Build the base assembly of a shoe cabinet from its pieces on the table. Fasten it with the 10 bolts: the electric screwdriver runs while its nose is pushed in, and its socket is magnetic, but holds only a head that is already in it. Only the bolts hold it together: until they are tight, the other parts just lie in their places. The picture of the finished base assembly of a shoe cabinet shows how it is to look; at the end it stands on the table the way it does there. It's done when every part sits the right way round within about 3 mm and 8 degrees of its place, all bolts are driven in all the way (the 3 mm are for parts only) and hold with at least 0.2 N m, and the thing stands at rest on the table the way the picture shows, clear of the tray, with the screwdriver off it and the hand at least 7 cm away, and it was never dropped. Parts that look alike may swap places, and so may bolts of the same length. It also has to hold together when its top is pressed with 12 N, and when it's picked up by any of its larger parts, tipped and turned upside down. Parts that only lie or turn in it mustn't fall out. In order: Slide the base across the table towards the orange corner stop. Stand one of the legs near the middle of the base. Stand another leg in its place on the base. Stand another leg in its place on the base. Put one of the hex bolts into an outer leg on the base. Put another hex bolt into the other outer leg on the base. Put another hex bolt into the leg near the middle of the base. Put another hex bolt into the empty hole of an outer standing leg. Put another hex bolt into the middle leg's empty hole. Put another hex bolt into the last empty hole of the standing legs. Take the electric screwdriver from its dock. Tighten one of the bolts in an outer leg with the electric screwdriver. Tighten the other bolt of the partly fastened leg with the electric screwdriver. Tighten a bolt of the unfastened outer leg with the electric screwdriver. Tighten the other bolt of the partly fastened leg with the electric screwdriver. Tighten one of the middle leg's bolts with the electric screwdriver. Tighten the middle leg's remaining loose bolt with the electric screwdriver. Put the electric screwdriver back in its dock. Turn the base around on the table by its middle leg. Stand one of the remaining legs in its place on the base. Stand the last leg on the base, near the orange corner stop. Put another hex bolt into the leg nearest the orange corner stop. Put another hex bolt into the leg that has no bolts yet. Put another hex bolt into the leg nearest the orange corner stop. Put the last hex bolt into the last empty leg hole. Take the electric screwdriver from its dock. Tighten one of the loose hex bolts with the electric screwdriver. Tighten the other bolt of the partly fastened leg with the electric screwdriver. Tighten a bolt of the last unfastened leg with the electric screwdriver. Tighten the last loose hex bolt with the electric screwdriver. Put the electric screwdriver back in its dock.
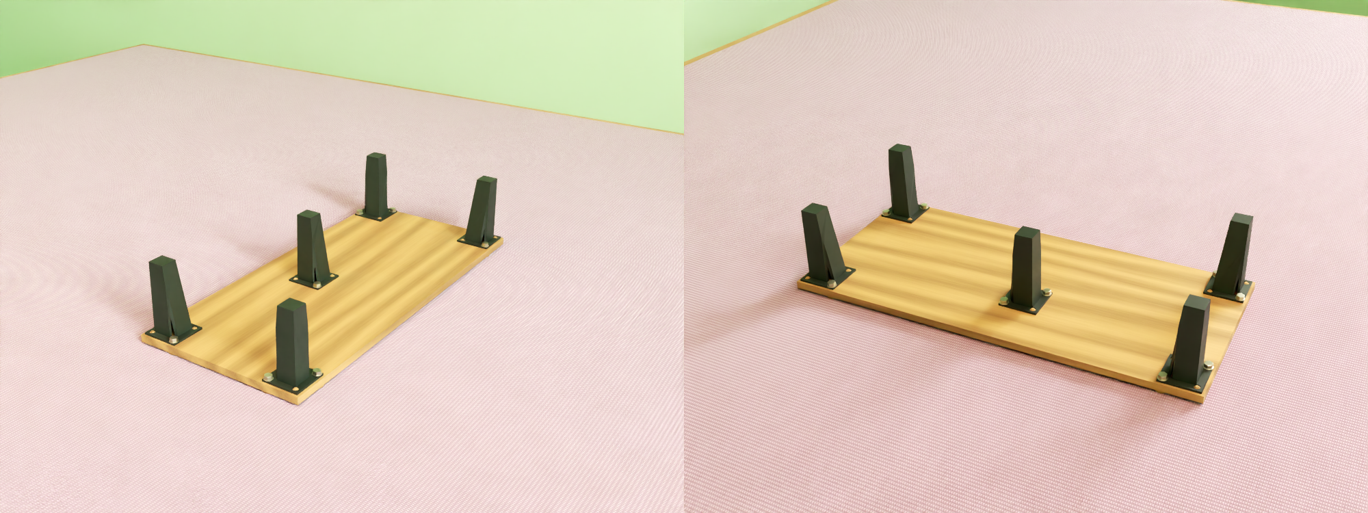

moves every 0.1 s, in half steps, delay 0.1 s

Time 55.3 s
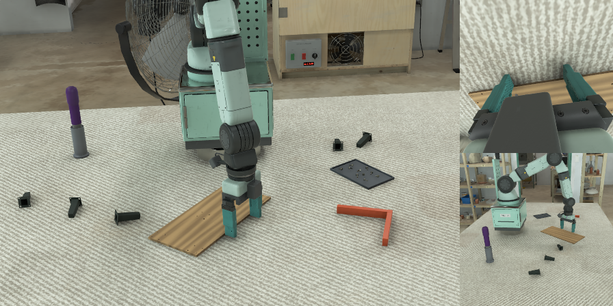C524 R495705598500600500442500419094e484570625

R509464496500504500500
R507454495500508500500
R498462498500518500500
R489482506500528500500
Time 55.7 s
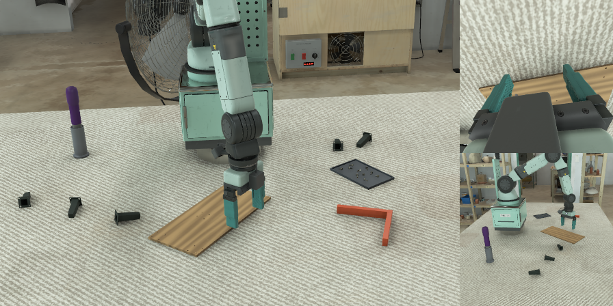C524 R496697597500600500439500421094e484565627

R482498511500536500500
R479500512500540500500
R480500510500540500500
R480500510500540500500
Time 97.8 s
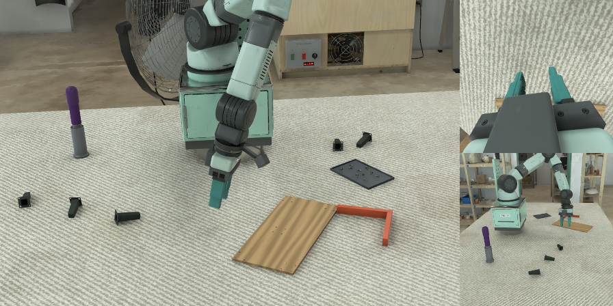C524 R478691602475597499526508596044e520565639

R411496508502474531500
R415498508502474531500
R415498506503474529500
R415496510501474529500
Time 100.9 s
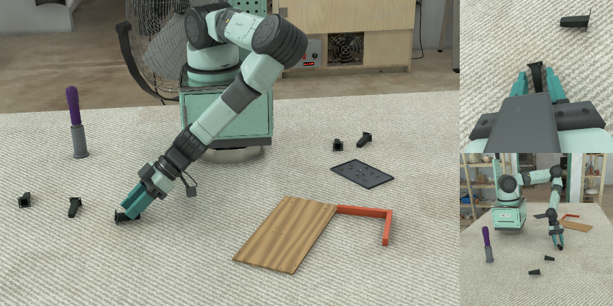C524 R423701610428564473464500593030e520601625

hold
hold
hold
R500500500500500500470
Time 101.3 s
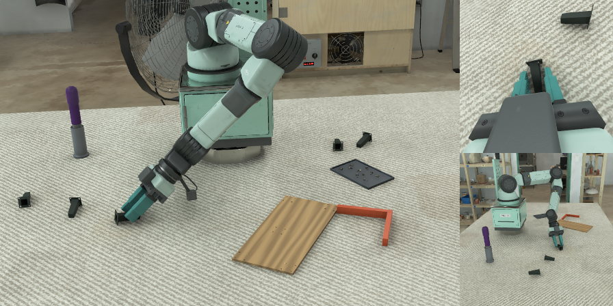C524 R423702610428564472464500593030e519604625

hold
hold
hold
hold
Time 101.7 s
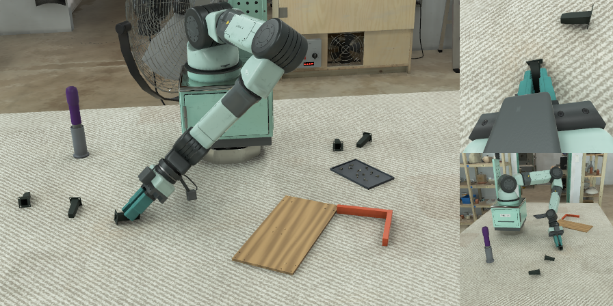C524 R423702610428564472464500593015e519604625

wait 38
R500498500
R500488500
R500474500
R507458497501502496500
R515456495500504490500
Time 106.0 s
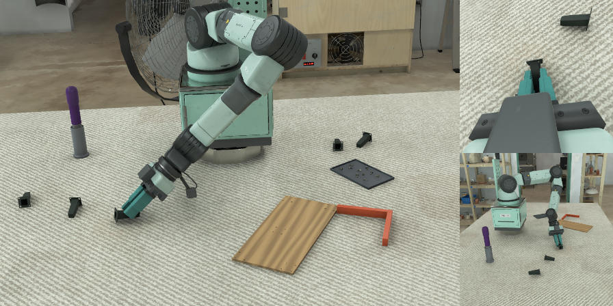C524 R423700610428564472464500593015e519601625

R530470489500508480500
R545486486500510469500
R556496484498512465500
R562498483499512461500
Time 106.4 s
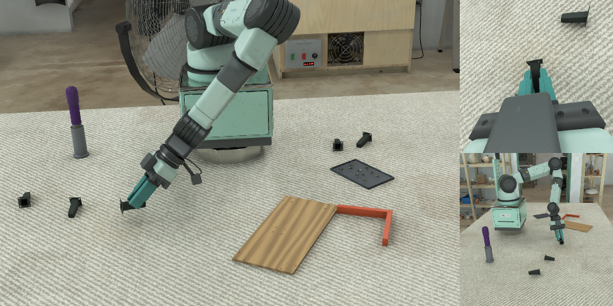C524 R429694609436573476469505595015e514584626

R564498484499512461500
R564496484499512461500
R564496486499512461500
R566496486498514459500
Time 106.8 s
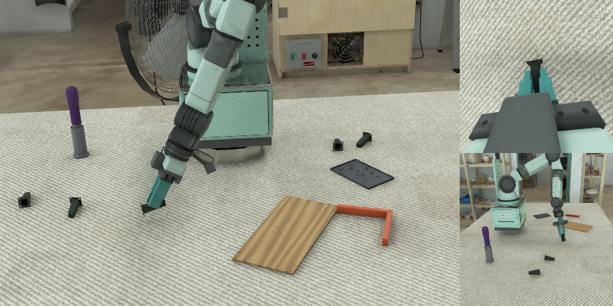C524 R442693605455587480480512597015e500568629

R566496486498512459500
R566496486500512459500
R565494488499512461500
R567494488499512461500
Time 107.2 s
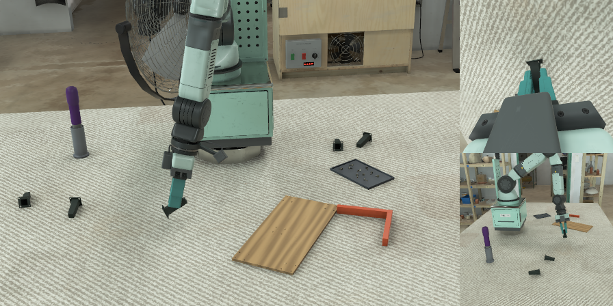C524 R455692603479596481493517598015e482558632

R567494488500512459500
R567494488500514459500
R567492488498514459500
R569492489498512459500
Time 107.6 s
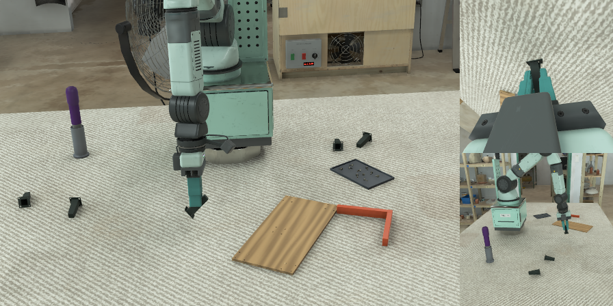C524 R469691600504598482507518598015e464555635

R567492490498512459500
R567492490499512461500
R567492492500514459500
R566490494500514459500
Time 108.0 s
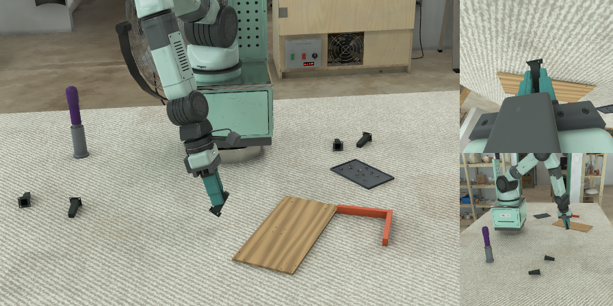C524 R483689598529593479520516597015e445560638

R564488496497512461500
R566488496498512459500
R566488496500512459500
R566492494499514461500
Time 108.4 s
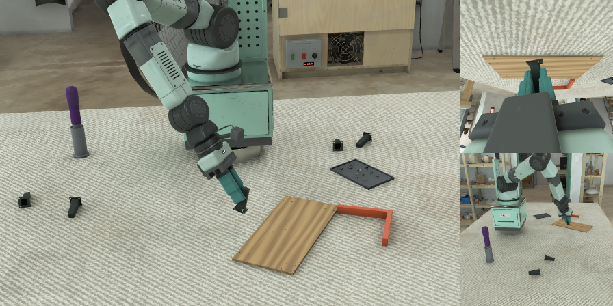C524 R496687597551582474532510594015e427573641

R563498491498512465500
R552510492498510469500
R539528489498506479500
R524540490500504490500
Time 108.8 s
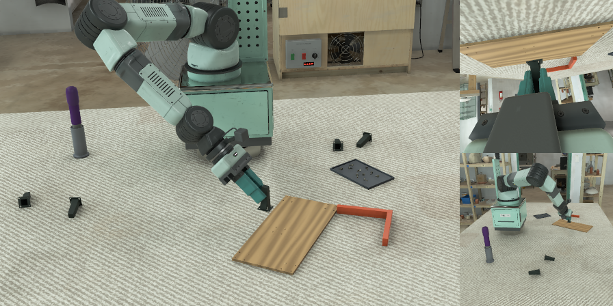C524 R508686595567567469541501591015e415593643

R514534492
R505520495
R502510498500500500500
hold
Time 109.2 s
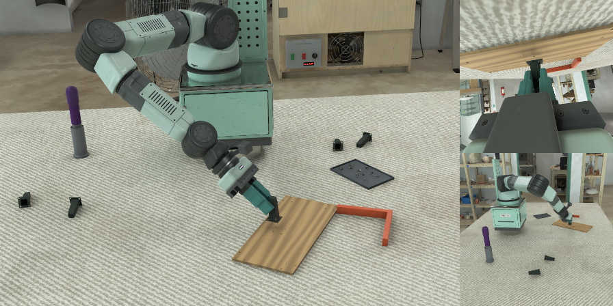C524 R512692593570564468542499591015e414604642

hold
hold
hold
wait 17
R501502496
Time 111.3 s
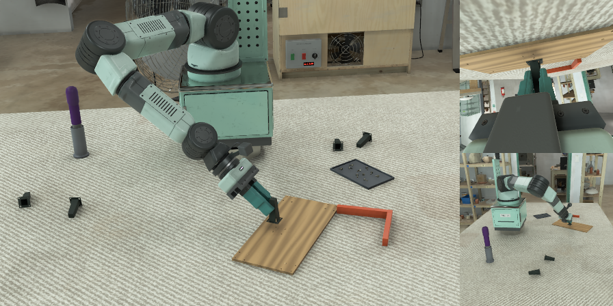C524 R512693593570564468543499591015e414605642

R503506493
R504508491
R504508491
R504506491
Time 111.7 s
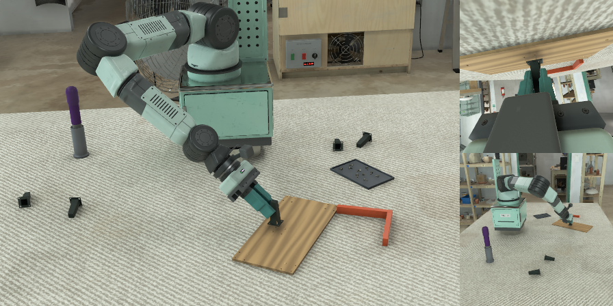C524 R512694592570564468542499591015e415605641

R504506491
R503506493
R505508493
R506508491
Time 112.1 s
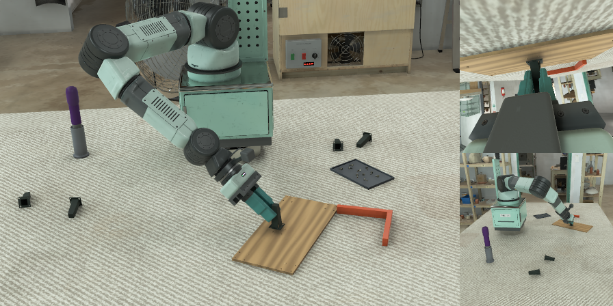C524 R513695590570564468543499591015e416606639

R504506491
R501504494
R500506498
R500506498
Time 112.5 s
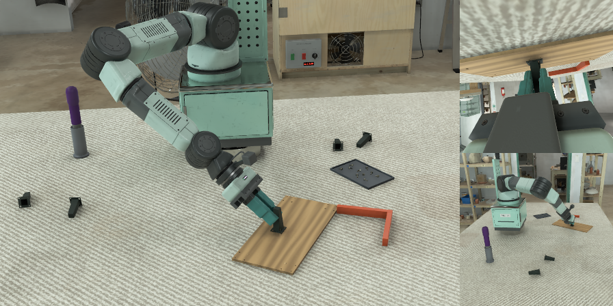C524 R514697589570564468543499591015e417608638

R500506498
hold
R500502500
hold
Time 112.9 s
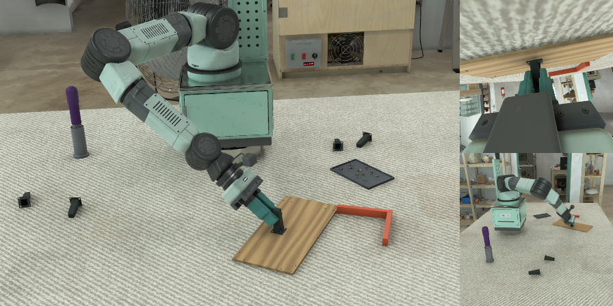C524 R514697589570563468542499591015e417609638

hold
hold
R500502500500500500527
hold
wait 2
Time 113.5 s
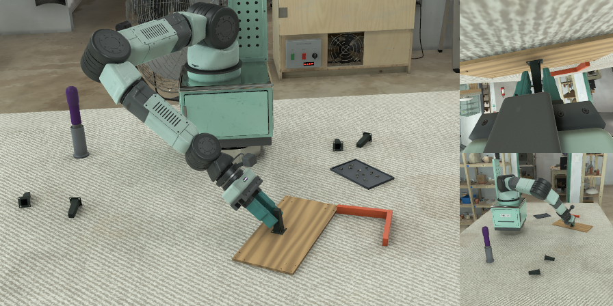C524 R514697589570563468542499591032e417609638

hold
hold
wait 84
R498494502
R493486503
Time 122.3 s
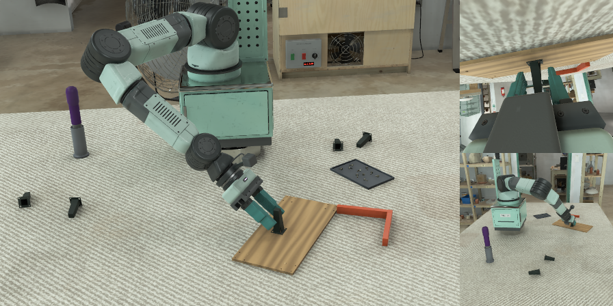C524 R514697589570563468542499591042e417609638

R484470507
R473450511500500502500
R463448511497498507500
R460464509491494515500
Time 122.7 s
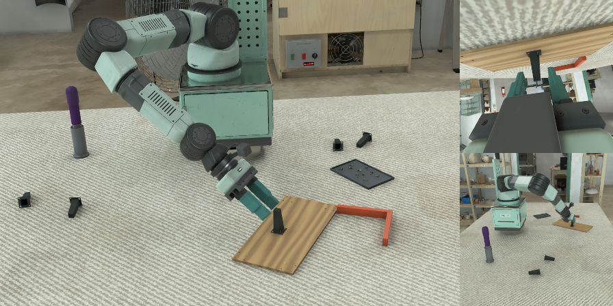C524 R510690590570564467543500591042e415603641

R458486504489490524500
R457498500486490532500
R456502498484488534500
R456504498484488534500
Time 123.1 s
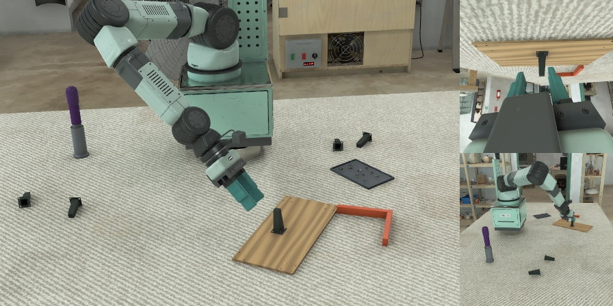C524 R501687591559573465536515592042e417588642

R453504499485488536500e549430489
R453502499487488536500
R453500499487488536500
R453502501487488536500
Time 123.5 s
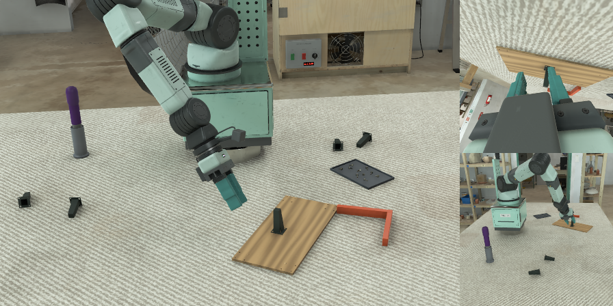C524 R492688591543582462521532592042e426575641

R451502501485488538505
R451502501487488538500
R453500501489488537500
R453500503489488537497
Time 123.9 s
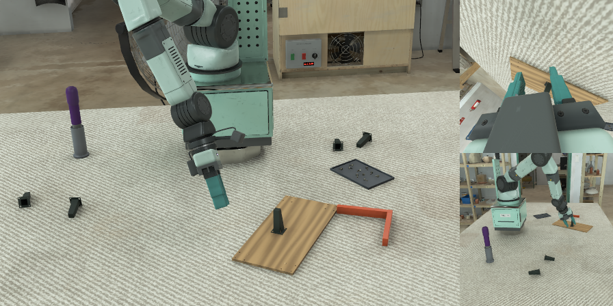C524 R482688591525587457504544590047e437565639

R451500503489488537500
R451500503489488537500
R451498503489488537500
R448498505491488539500
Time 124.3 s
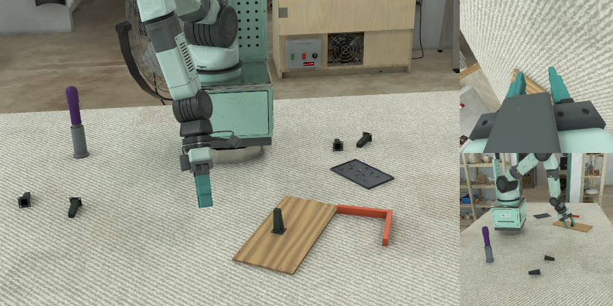C524 R472688592507587451484549586044e448559637

R448500505491488539500
R448500505491486537500e537502487
R446502506493486537500
R444502506493488537500
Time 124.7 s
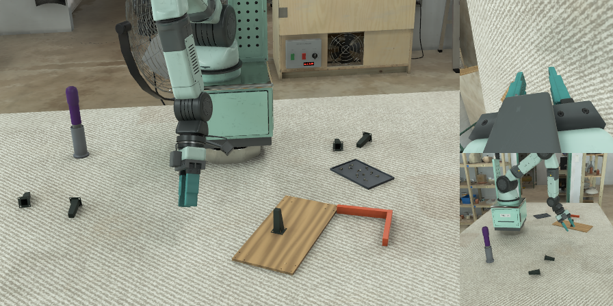C524 R461688593489583445463548580044e457558635

R444500506493488537500
R442496505495486540500
R444496508495486538500
R441498509495486538500
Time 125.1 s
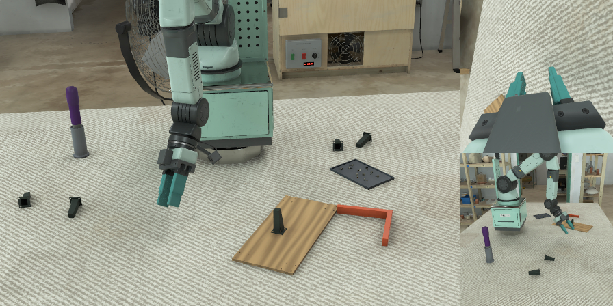C524 R449687594473576440443538573044e463561631

R437498512497486538500
R435496512497484536500
R430494513499484536500
R428496517499484536500
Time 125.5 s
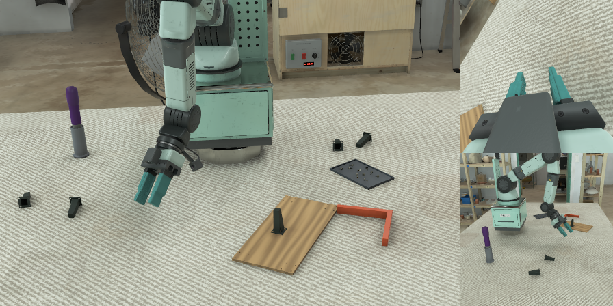C524 R436686596462566435428522565044e465566628

R425496518501482537500
R421498522502480535500
R412498526504478533500
R402500532507478530500
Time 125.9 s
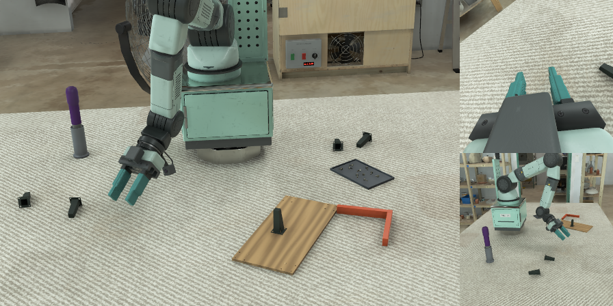C524 R420686600455556430416502555044e462573625

R396498535507476526500
R397500538508474520500
R396502544512472514500
R402502545513472507500
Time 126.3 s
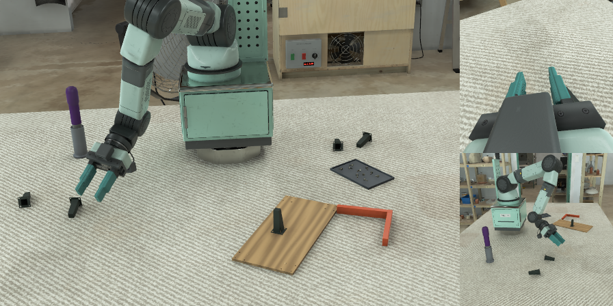C524 R400686608459553426409484539044e449580625

R403502549512472502500
R406500554511474498500
R407502560509472494500
R409502560508472487500e417526550
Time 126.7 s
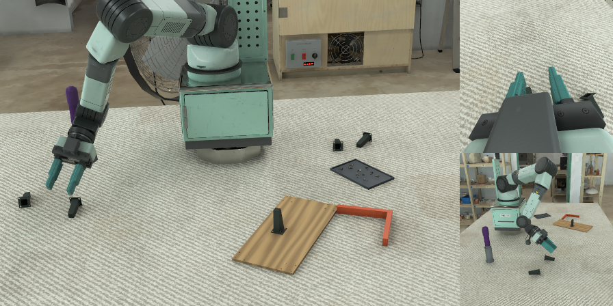C524 R380686618473558423404481519044e432583632

R413502561507472485500
R412500565507472483500
R421502564503476482500
R429508562501478482500
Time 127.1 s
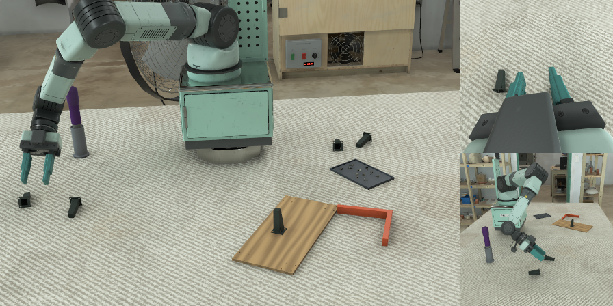C524 R362686630495564423400491498044e415589644

R446520549501484486500
R470532529501490492500
R490536508
R498528500
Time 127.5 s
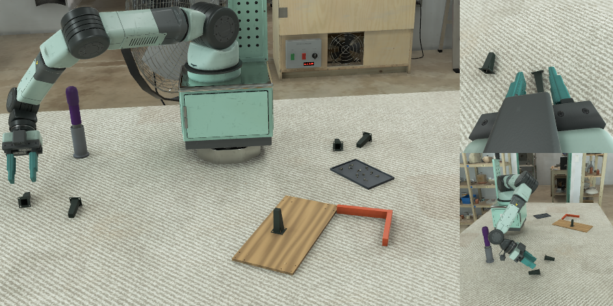C524 R353691639509564424401500488044e403599656

R498516498
R500506500
hold
hold
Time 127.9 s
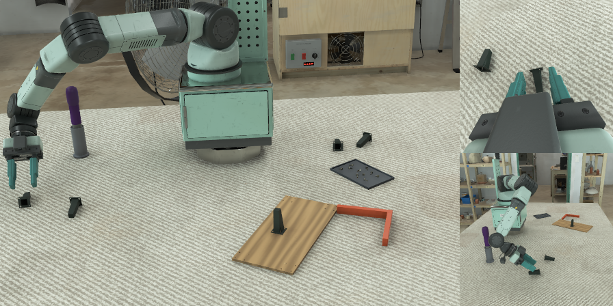C524 R353694639509564424401499488044e402602656

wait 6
R500506502
R499522504500498500500
R501536506500498500490e493536505
R502538502
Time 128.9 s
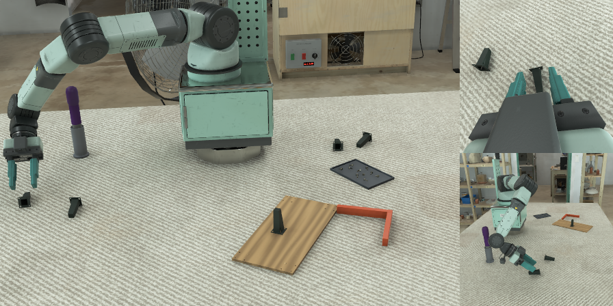C524 R353695639509564424401499488044e402603657

R502530500500500500486
R500518498
R500512500
hold
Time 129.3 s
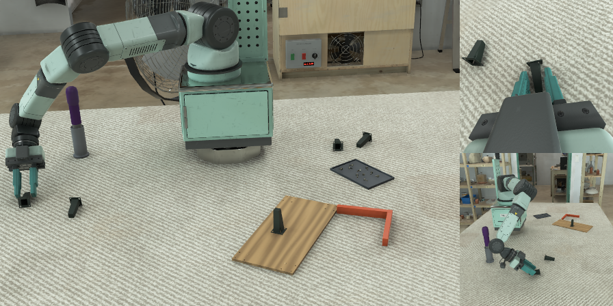C524 R353702639510564424401499487030e401609657

hold
R500500500500500500470
hold
hold
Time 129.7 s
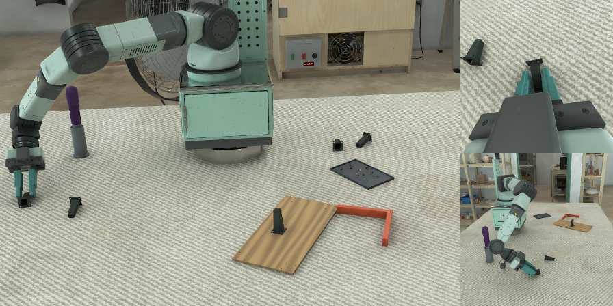C524 R353702639509564424401499487016e401609657

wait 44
R500496500
R500486500
R502472498
R507458493500502500500
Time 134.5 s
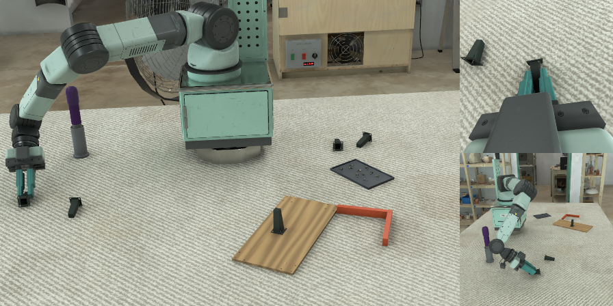C524 R353701639509564424401499487015e401609657

R522456482502508502500
R545468464506516503500
R567484447509522504500
R579492439509528504500e584444422
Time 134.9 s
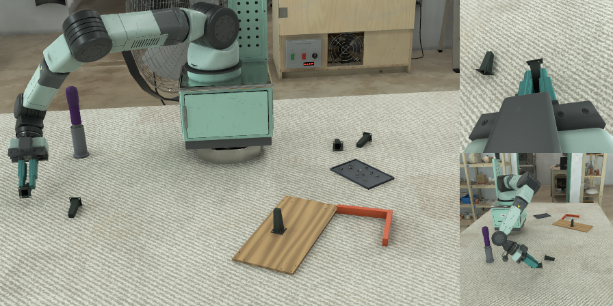C524 R357694636504565424400498493015e406599651

R585494437508532501500
R589496435506534501500
R589494437507534497500
R588496443505534495500e597456451
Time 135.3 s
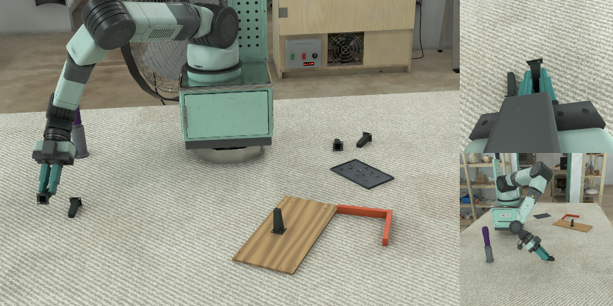C524 R374692623487569429401496515015e424587637

R592494442504536491500
R592496446503536486500
R587496449501536482500
R587496451502534478500e573460489
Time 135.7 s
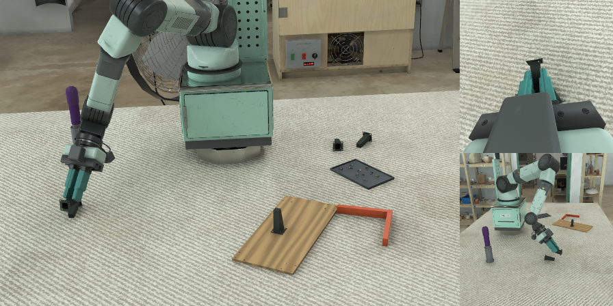C524 R392691612474573436408502539015e443578629

R580496454501530476500
R578496456501530472500
R570498462503528472500
R566496466504526470500
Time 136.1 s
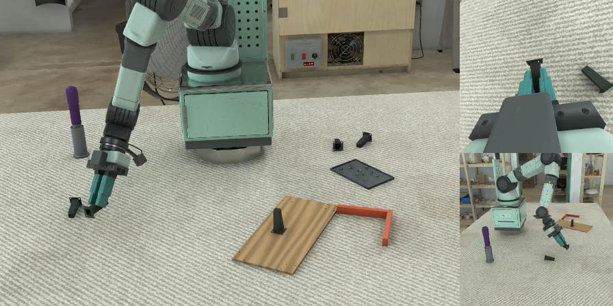C524 R409691602473578443421516559015e455570628

R563496467504524468500
R559494468504524468500
R559496470504522468500
R560498471504522466500
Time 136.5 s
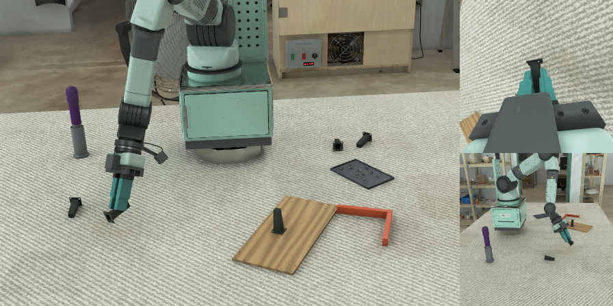C524 R422690595481584449438530572015e457563632

R557498470504520466500
R556498472506520467500
R554498474506518467500
R554496474507518465500
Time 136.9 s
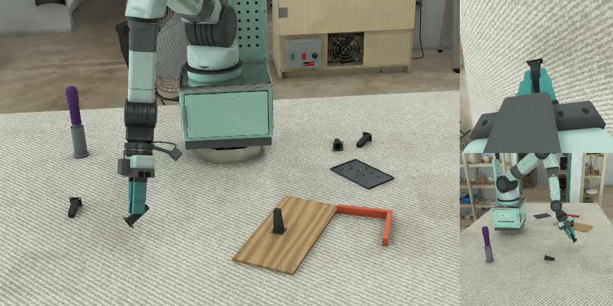C524 R434690590494589454458540582015e450559636

R551496475507518465500
R553494475509518465500
R555496476509518465500
R553496475509518465500
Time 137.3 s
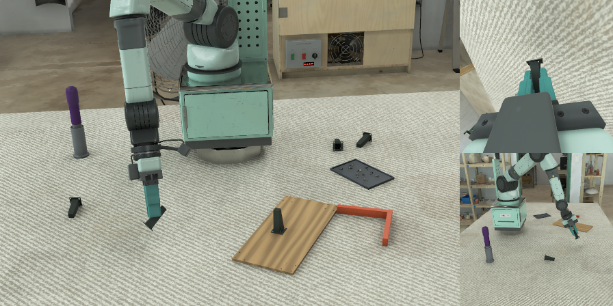C524 R445689584510590459480543588015e437561642

R553496475509518465500
R551494477509516465500
R553494477511516463500
R553492477511516463500
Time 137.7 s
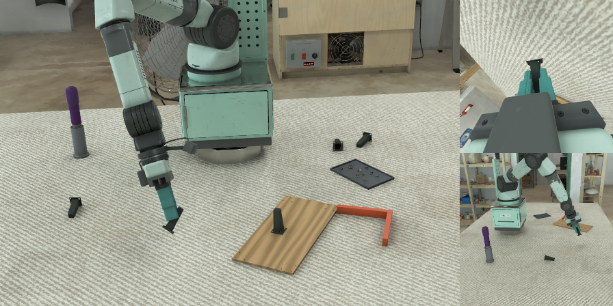C524 R456688579527589462501539592015e424569646

R553492477511516465500e456560508
R553494477511516465500
R551494477513516466500
R553494475513516464500
